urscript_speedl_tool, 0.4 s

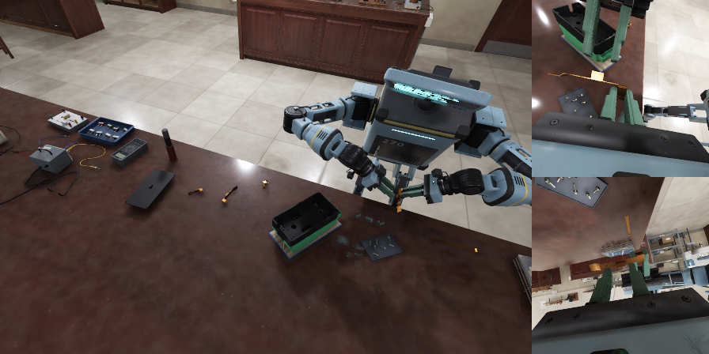R 479 756 668, 78 53 -33, 39 0 92, 30. L 547 786 685, -71 63 30, 39 0 92, 14. Base. Camera 1009, 1 72 70, 100 -1 0

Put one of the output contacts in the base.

speedl(in_tool([-0.001, 0.000, 0.045, 0.00, 0.02, 0.00]), a=5) # right
rq_move(186) # right
speedl(in_tool([0.000, 0.000, 0.000, 0.00, 0.00, 0.00]), a=5) # left
rq_move(232) # left
set_base([0.000, 0.000, 0.000])
